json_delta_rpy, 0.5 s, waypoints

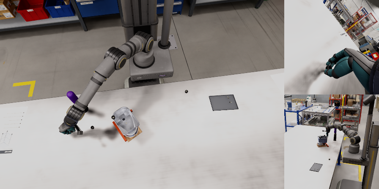R 505 -450 23, 0 0 -100, 14 -99 0, 12, tips 12 24 105, 20 46 105, 5 52 105. Base. Camera 757 -41 870, -46 0 -89, 9 100 -4

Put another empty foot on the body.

{"arm": {"position": {"x": -31.3, "y": 52.3, "z": 52.8}, "rotation": {"roll": -0.1, "pitch": -0.1, "yaw": 1.8}, "grip": 0.00, "thumb": {"thumb_x": 1.0, "thumb_y": 3.0, "thumb_z": -1.0}, "index": {"index_x": -0.6, "index_y": -1.5, "index_z": -0.9}, "middle": {"middle_x": -0.1, "middle_y": -1.8, "middle_z": -0.2}}, "base": {"forward": -0.1, "left": 0.1, "turn_left": 0.0}}
